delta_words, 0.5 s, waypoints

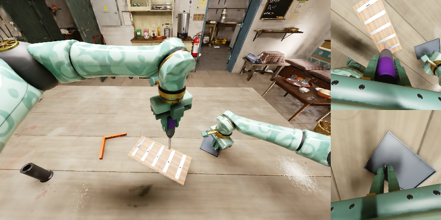R 271 555 306, 5 100 2, -32 0 95, 10. L 17 296 242, 1 100 -1, 91 0 41, 33. Base. Camera 1339, 0 68 73, 100 0 0

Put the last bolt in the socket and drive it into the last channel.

R down 10 cw 2 L up 1 close 10 B500500500
